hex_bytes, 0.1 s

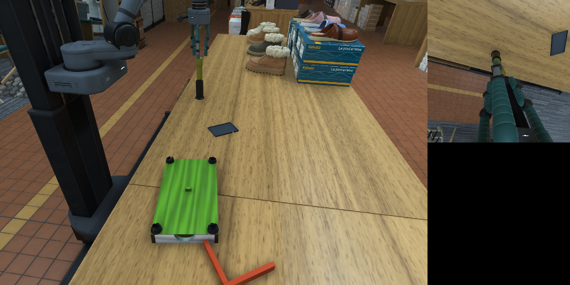R -63 375 1306, 0 100 0, 80 0 -60, 52. Base. Camera 610, 1 57 82, 100 -2 0

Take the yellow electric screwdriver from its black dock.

8017FF88E7F880B80097E800800800
